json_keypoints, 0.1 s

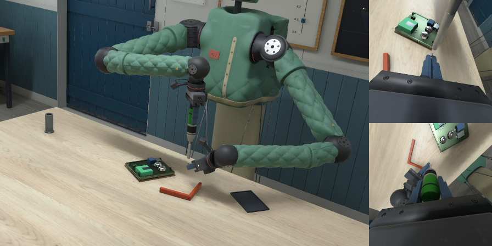R 641 175 286, 0 0 -100, -65 -76 0, 36. L 643 190 84, -15 -82 -55, -99 16 2, 2. Base. Camera 2083 1066 898, -79 -51 -35, -57 82 9
{"right": {"points": [641.4, 175.1, 405.7, 659.8, 196.1, 285.7, 623.2, 153.6, 285.7]}, "left": {"points": [660.7, 288.3, 150.3, 632.7, 191.6, 84.2, 653.9, 188.1, 83.8]}, "base": [0.0, 0.0, 0.000]}

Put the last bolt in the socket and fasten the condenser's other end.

{"right": {"points": [640.6, 175.6, 402.1, 655.8, 192.9, 282.1, 625.7, 157.9, 282.2]}, "left": {"points": [660.7, 288.4, 150.4, 633.4, 191.5, 84.2, 653.1, 188.3, 83.8]}, "base": [0.0, -0.1, 0.000]}
